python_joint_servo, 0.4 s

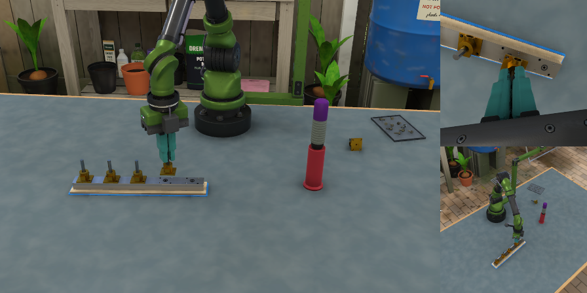R joints 11 17 -3 115 -14 56 -63, 353 -90 98, 0 0 -100, -55 83 0, 7. Camera 1293 145 668, -86 -10 -50, -11 99 -1
arm.servo_j([0.200, 0.296, -0.052, 2.016, -0.244, 0.970, -1.101])
arm.gripper.move(0.007)

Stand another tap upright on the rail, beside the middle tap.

arm.servo_j([0.223, 0.337, -0.052, 2.035, -0.219, 0.899, -1.123])
arm.gripper.move(0.000)
